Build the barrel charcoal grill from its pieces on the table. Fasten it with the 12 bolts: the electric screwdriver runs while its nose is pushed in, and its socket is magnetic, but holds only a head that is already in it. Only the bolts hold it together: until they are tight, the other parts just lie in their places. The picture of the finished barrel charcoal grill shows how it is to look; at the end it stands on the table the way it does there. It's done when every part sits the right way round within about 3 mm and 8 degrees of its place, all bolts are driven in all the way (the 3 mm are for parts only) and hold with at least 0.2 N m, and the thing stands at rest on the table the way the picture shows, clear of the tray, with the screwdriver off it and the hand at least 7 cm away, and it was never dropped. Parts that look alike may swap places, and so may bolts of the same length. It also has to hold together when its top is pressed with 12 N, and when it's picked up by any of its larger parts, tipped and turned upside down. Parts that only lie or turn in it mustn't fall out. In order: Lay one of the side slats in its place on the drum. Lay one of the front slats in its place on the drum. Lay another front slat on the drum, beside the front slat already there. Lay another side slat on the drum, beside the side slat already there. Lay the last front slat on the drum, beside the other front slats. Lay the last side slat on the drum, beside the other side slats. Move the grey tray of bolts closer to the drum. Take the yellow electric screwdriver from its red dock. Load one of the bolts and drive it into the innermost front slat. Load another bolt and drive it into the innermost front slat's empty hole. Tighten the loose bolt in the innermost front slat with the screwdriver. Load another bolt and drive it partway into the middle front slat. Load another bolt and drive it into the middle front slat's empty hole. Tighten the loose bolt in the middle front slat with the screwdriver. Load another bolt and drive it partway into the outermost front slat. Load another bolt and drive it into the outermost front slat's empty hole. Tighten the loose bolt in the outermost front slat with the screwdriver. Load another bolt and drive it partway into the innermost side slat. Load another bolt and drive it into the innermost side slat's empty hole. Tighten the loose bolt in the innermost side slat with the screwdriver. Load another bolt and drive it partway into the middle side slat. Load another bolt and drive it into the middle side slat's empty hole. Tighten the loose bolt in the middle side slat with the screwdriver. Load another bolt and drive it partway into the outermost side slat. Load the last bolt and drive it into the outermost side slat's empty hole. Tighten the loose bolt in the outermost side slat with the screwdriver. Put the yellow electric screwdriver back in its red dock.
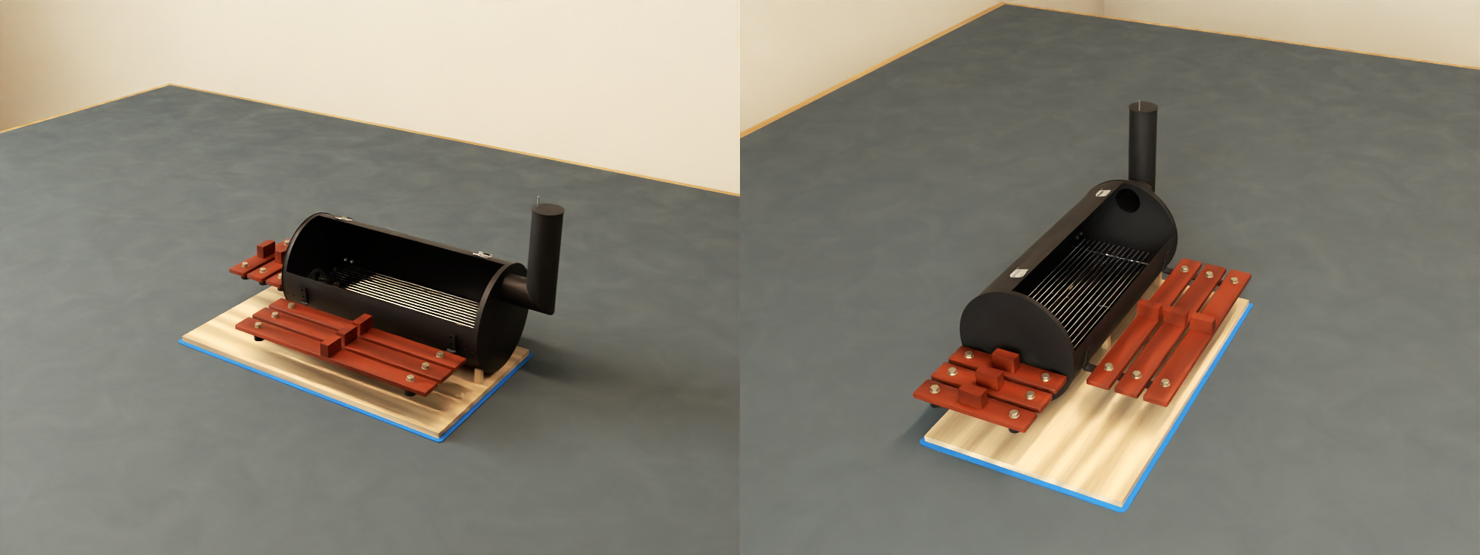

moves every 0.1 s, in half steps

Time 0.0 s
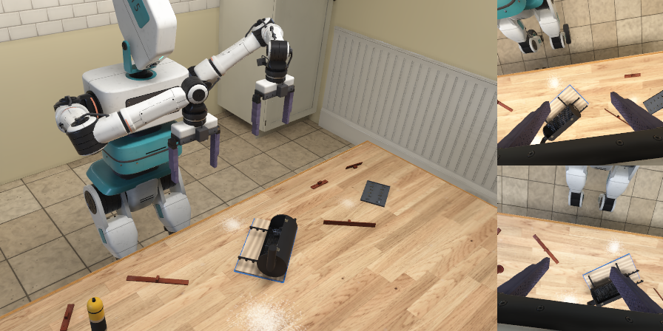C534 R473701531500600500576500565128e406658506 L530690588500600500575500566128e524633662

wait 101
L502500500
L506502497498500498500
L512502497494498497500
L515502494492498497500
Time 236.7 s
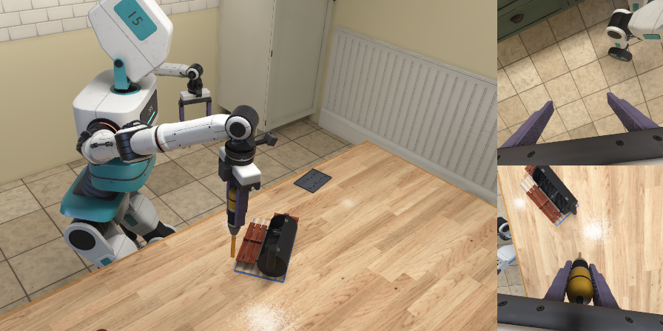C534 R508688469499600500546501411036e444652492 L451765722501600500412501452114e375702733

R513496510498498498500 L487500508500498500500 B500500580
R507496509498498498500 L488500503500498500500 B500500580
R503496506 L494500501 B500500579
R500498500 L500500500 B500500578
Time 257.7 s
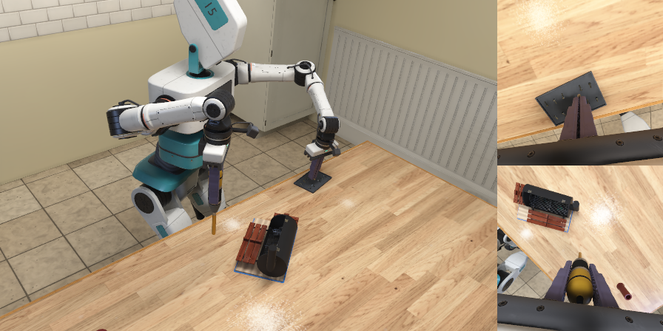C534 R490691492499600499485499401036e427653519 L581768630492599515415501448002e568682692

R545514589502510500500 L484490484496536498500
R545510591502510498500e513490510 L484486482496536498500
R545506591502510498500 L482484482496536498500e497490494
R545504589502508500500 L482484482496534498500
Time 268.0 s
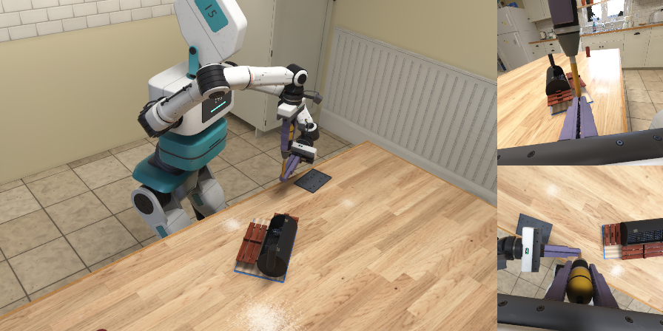C534 R546712595499600499451499413036e483638557 L547748596455528415412500547003e556718724

L496496497472500515500
R500502502 L498496496473500513500
R500504502 L498496496477500513500
R500506502 L498496498481500510500
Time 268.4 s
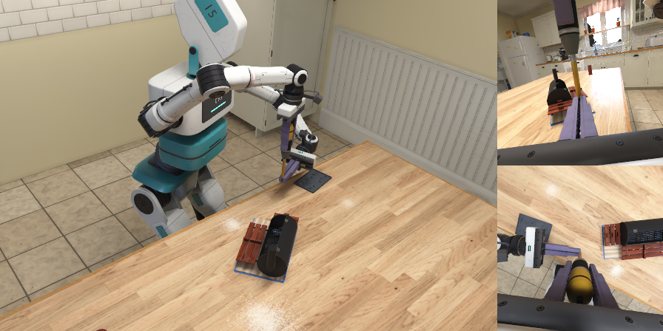C534 R546713596499600499451499413036e483638558 L546748595453507412412499547003e551730723

R500508502 L498496498487500508500
L498496498493500505500
hold
hold
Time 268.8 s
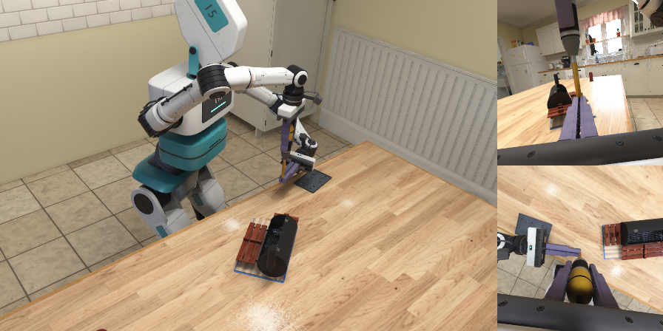C534 R546713596500600499451499413036e483638558 L546748596453500412412499547003e549733722

L498500498
R500502502 L498498498
R500496502
R498494500
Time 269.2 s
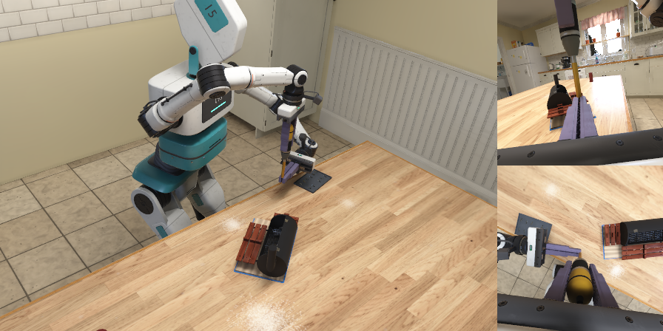C534 R546713596499600499451498413036e483638558 L546748595453500412412499547003e549733722

hold
hold
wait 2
L500500500500500500514
hold
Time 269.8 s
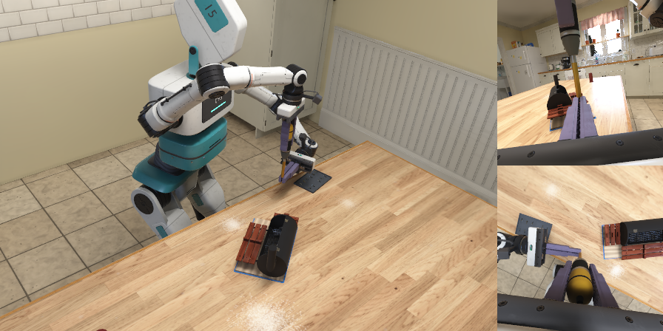C534 R546713595499600499451499413036e483638557 L546748595453500412412499547002e549733722

hold
hold
hold
R500496500
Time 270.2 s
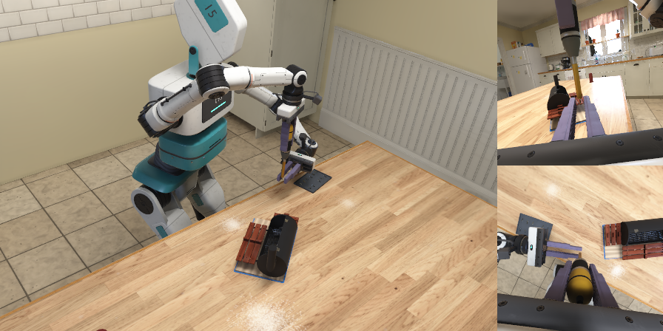C534 R546713596500600500451500413036e483638557 L546747595453500412412499547017e549733722

hold
hold
hold
hold
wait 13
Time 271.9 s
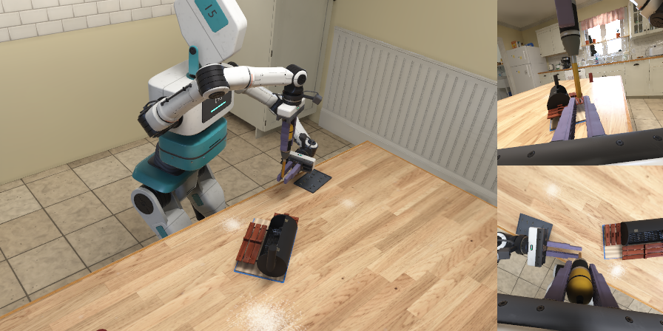C534 R546713596500600500451499413036e483638557 L546748595453500412412499547017e549733722

hold
hold
hold
hold
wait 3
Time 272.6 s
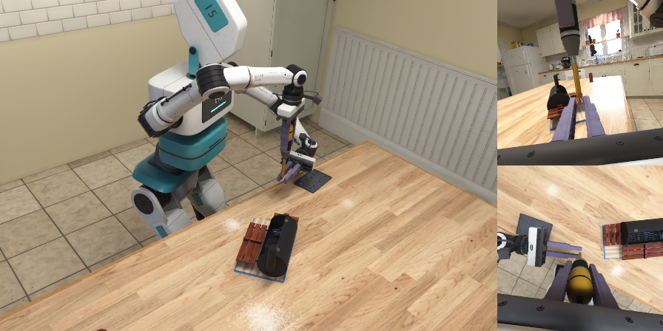C534 R546713596500600500451499413036e483638557 L546748595453500412412499547017e549733722

hold
hold
hold
hold
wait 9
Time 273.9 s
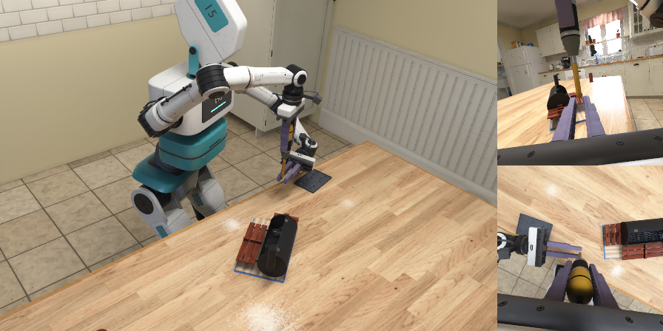C534 R546713596500600500451499413036e483638557 L546748595453500412412499547017e549733722

hold
hold
hold
hold
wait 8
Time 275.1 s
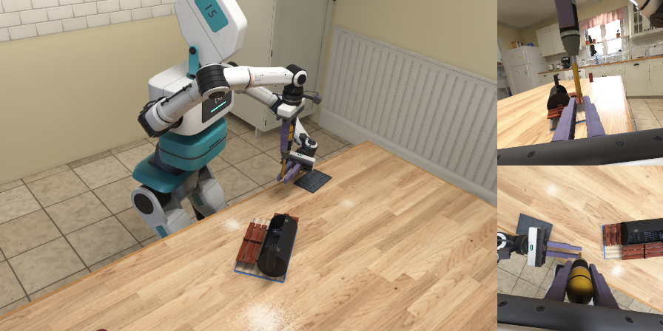C534 R546713596500600500451499413036e483638557 L546748595453500412412499547017e549733722

hold
hold
hold
hold
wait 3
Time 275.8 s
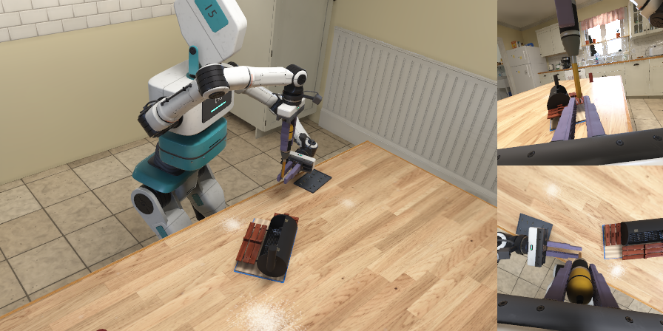C534 R546713596500600500451499413036e483638557 L546748595453500412412499547017e549733722

hold
hold
hold
hold
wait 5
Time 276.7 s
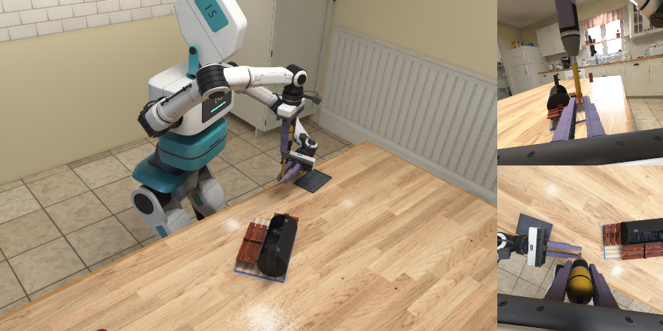C534 R546713596500600500451499413036e483638557 L546748595453500412412499547017e549733722

hold
hold
hold
hold
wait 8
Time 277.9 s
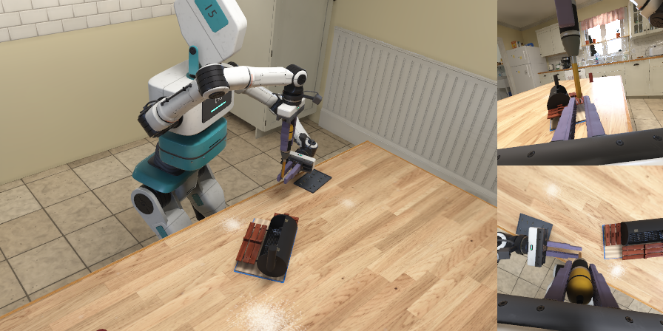C534 R546713596500600500451499413036e483638557 L546748595453500412412499547017e549733722

hold
hold
hold
hold
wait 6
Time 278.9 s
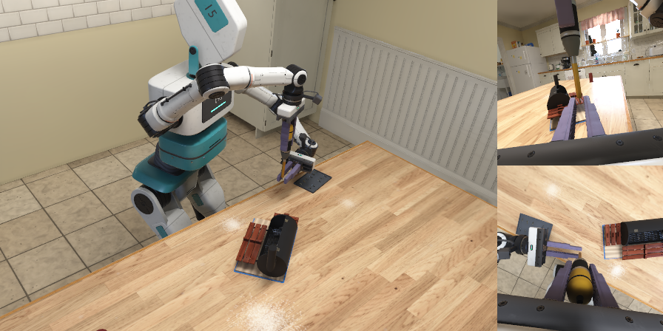C534 R546713596500600500451499413036e483638557 L546748595453500412412499547017e549733722

hold
R500492500
R500482500
R500474498 L500500500
R495472493e486488504
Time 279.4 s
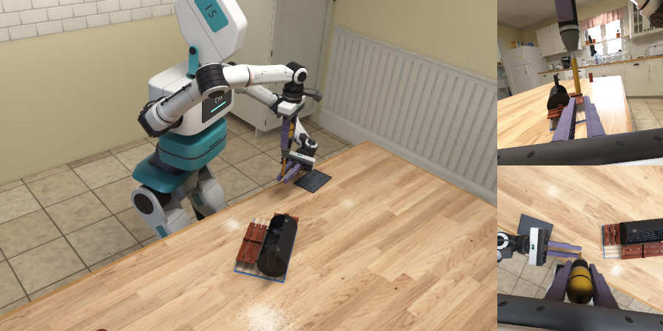C534 R546710595500600500451499413036e482637557 L546748595453500412412499547017e549733722

R489480477 L502502502506500497500
R485494461 L507504507513500492500
R483510444 L511506511521500487500e524452515
R483520429 L514510512528500485500
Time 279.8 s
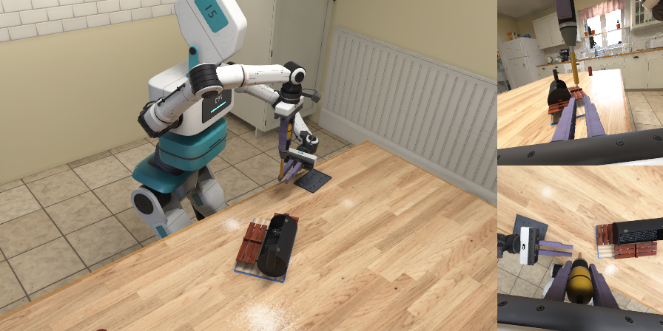C534 R543709587500600500451500413036e477636552 L547748596453510412412499547017e552728724

R485528421 L514510516530500484500
R486532415 L516510518532498482500
R488532415 L518508518532498482500
R488532419 L518508518532498484500
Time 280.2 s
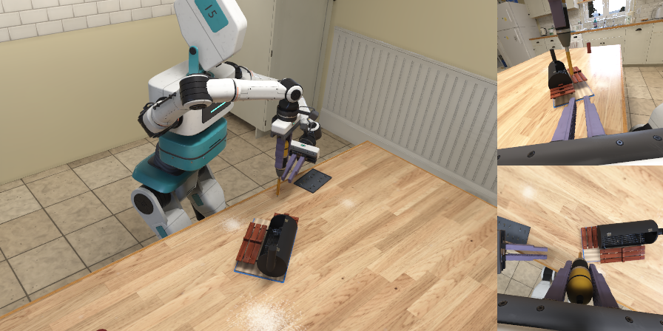C534 R540716569500600500451500413036e471641541 L551750600457536417411500546017e557714726

R488534433 L519510520532498484500
R490534447e483514476 L519510520532498484500
R494532468 L521510522532496484500
R499528488 L521512522532496484500
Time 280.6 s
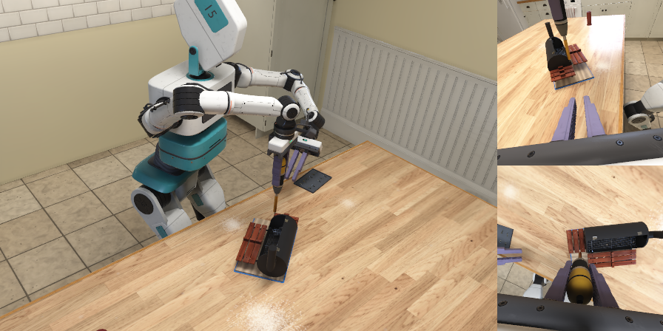C534 R538724557500600500451500413036e468645535 L555753604465560428410500544017e561703725

R500518496 L521512524532494484500
L521512524533494486500
L521512526533492486500
L523512527533490486500e511460476
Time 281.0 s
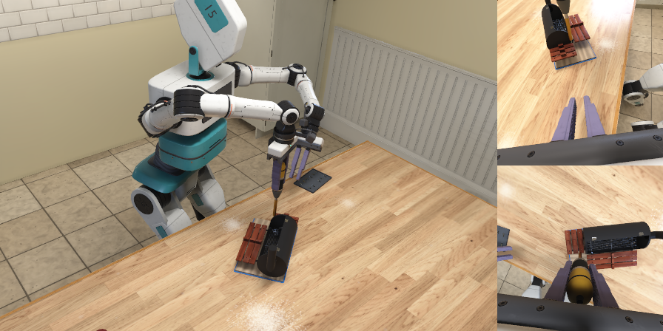C534 R538727557499600500451499413036e468646534 L559755609474577442408499540017e564695721

L525512525531490486500
L527512525531488488500
L527512527531486490500
L528512529531484490493
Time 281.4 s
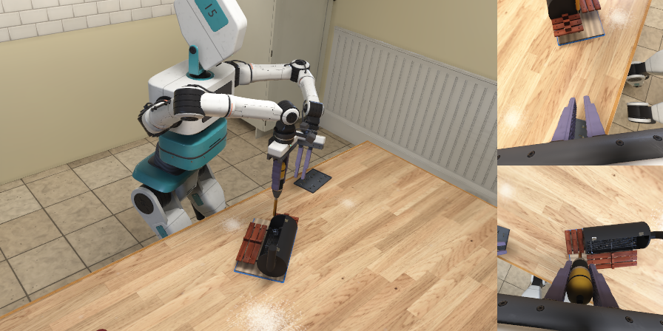C534 R538727557499600500451499413036e469645534 L565758614487591460405500531017e566688715

L528512531531482490500
L528512531529482492500
L526512529528480495500
L526512529528476495500
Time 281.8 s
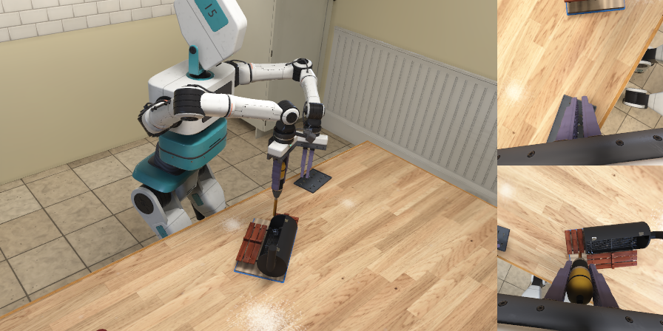C534 R538727557499600500451499413036e469645534 L572761621497599483401500516009e567685707

L524510529526474497500e502482468
Re498502502 L522508530522472497500
L522506530520470500500
L523506527518470500500
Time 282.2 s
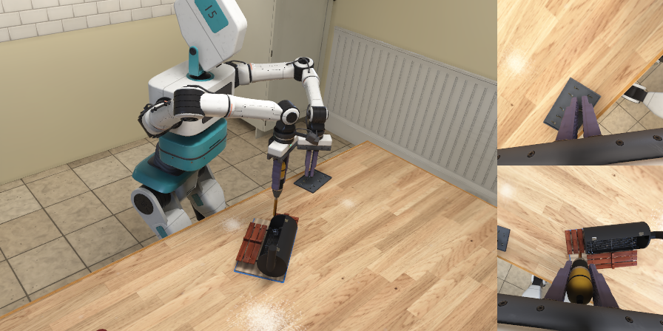C534 R538726557499600500451500413036e468645534 L577763627500600499400500497009e568681701

L521512528516470502500
L521508526512468503500
L521506526510466503500
L521508524508466503500
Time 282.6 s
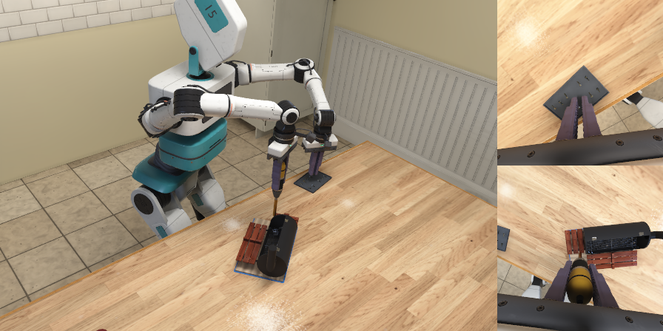C534 R538727557499600500451499413036e468645534 L582765634497599511405500470009e568682699

L521508522508466501500
L519508522506466501500
L519508522504464502500
L519508522502464502500
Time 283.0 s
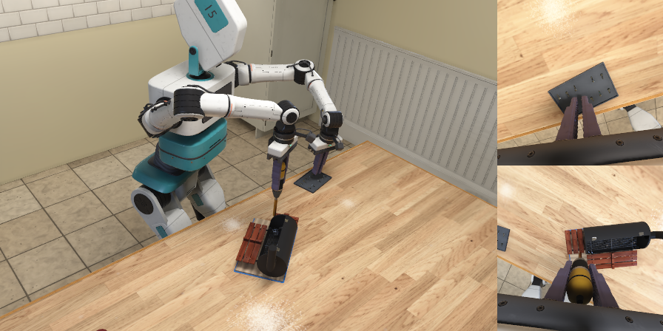C534 R538727557500600500451499413036e468645534 L587767639492599514416500445009e568683699

L518508518502466500500
L516510516500466500500
L513514510500474500500
L509518507500486500500
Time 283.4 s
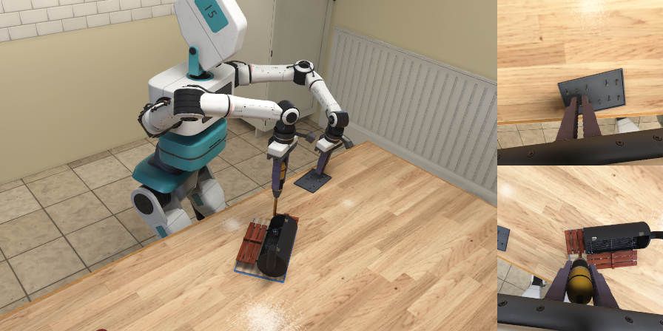C534 R538727557500600500451499413036e468645534 L591769642488599512432500427009e568685701

L504514502500494500500
hold
L500500500
hold
hold
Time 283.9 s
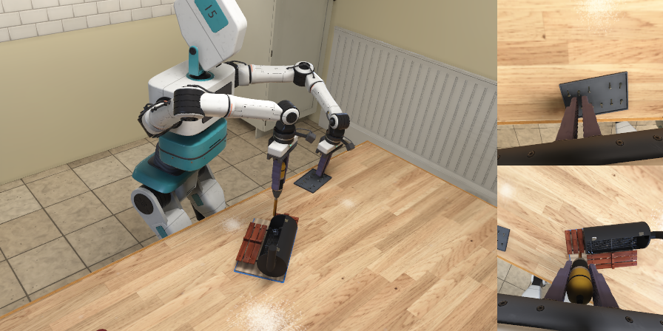C534 R538727557499600500451499413036e468645534 L591771643487599511434500425009e568686701

hold
hold
hold
hold
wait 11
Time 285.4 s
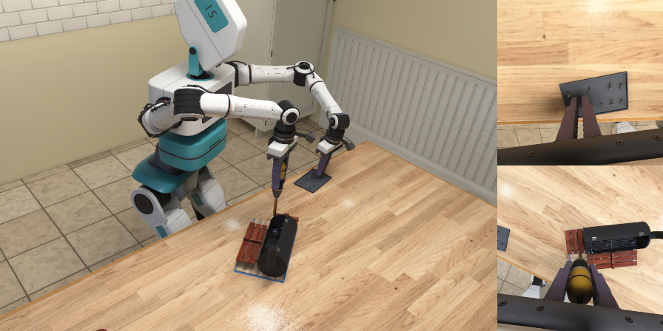C534 R538727557499600500451499413036e468645534 L591771643487599511434500425009e568686701

hold
hold
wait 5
R502500498
R509506493
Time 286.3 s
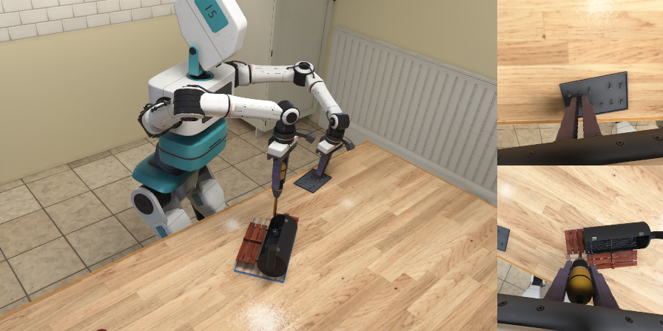C534 R538727557500600500451499413036e468646534 L591771643487599511434500425009e568686701

R515510490
R513514492
R507512495
R502508498
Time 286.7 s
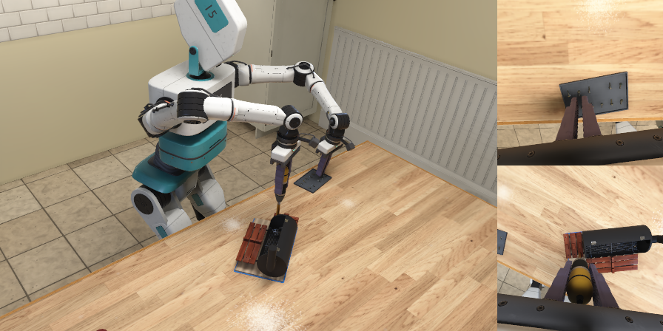C534 R541730555499600500451499413036e471648534 L591771643487599511434500425009e568686701

hold
hold
R500500500
hold
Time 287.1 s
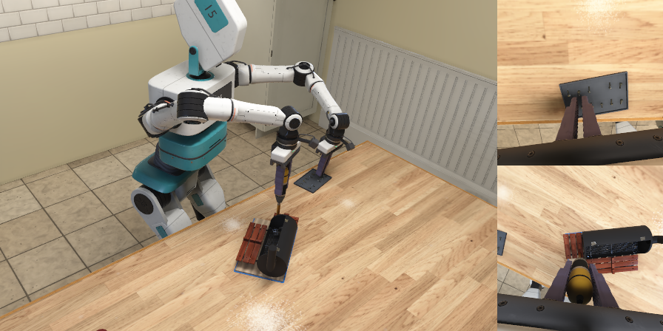C534 R541730555500600500451499413036e471648534 L591771643488599511434500425009e568686701

hold
hold
hold
R498498500
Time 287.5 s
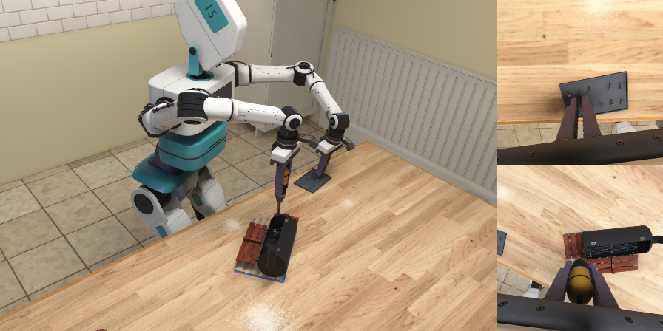C534 R541730555500600500451499413036e471648534 L591771643487599511434500425009e568686701

hold
hold
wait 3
L500502500
R500494502 L500512500
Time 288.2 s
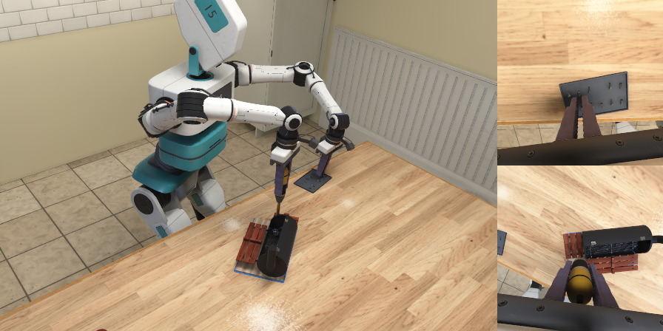C534 R540730555500600500451500413036e471648534 L591771643487599511434500425009e568686701

R498492502 L500518500
R496494502 L500512500
R492496501
hold
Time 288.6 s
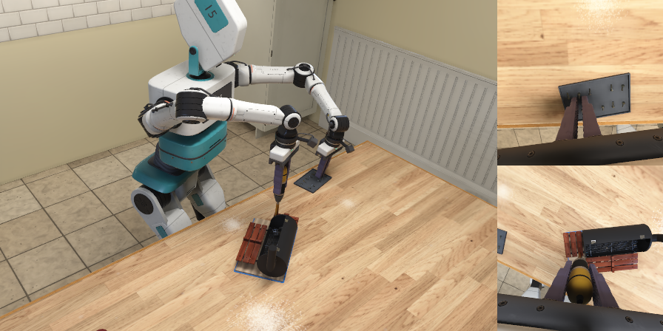C534 R539730555500600500451499413036e470647534 L591774642487599511434500425009e568687701

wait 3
R498498500
hold
R500498498
hold
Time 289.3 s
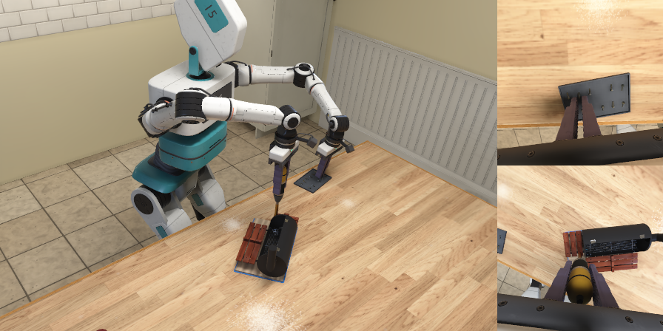C534 R539730555500600500451499413036e470647534 L591774642487599511434500425009e568687701

R500498498
hold
hold
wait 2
R500500502 L500504502
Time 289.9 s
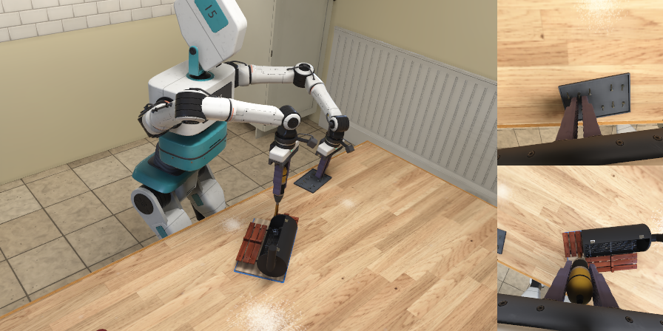C534 R539730555499600500451499413036e469647534 L591774642487599511434500425009e568687701

R500504502 L500506502
R500504502 L500508502
L500506502
L500506502
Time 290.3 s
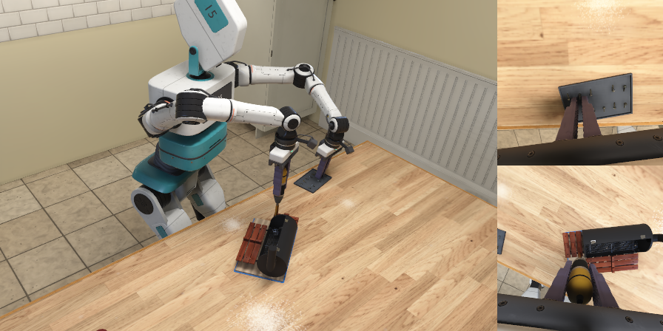C534 R539731555499600500451499413036e470648534 L591775643487599511434500425009e568688701

L498506500
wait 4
R500498500
L500504500500500500491
R500500500
R500502500
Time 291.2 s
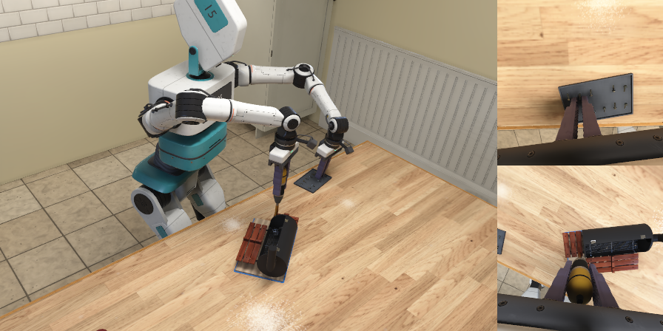C534 R539731555500600500451500413036e470648534 L591775643488599512434501425009e568688701

R500504500
R500504500
hold
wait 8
R500500502
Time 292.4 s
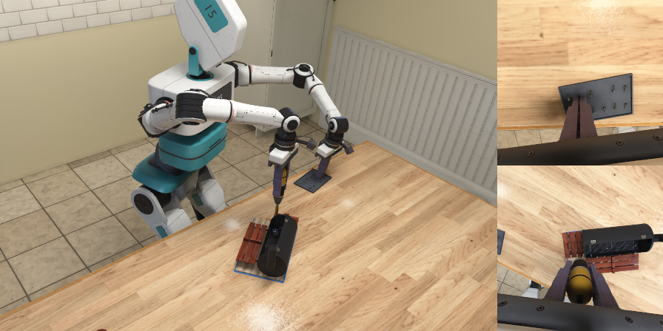C534 R539732555500600499451499413036e470648533 L591775643488599511434501425002e568688701

R503502506
R501502506
R498502502
hold
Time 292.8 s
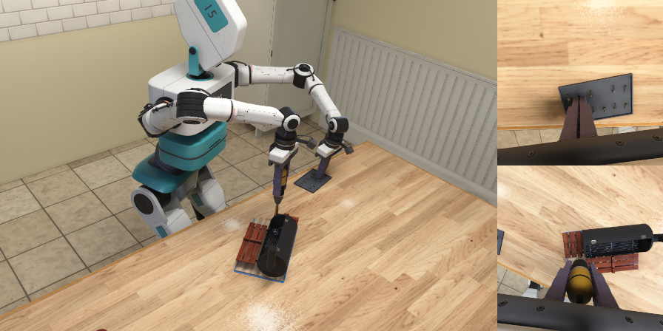C534 R539732555500600498452498413036e470648534 L591775643488599511434501425002e568688701

R498502498
R500502498
R502502498
R504502500
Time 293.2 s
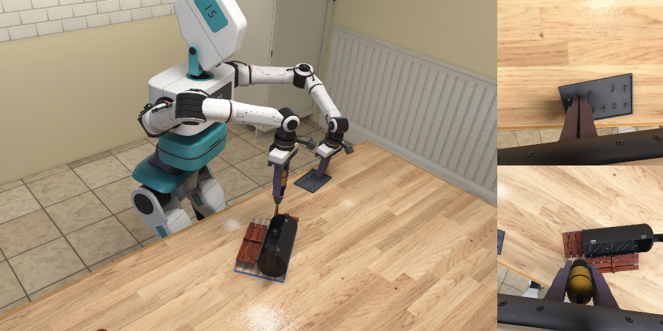C534 R539732555500600500451499413036e470648533 L591775643488599511434501425002e568688701

R504502502
R504502503
R503502506
R499502506
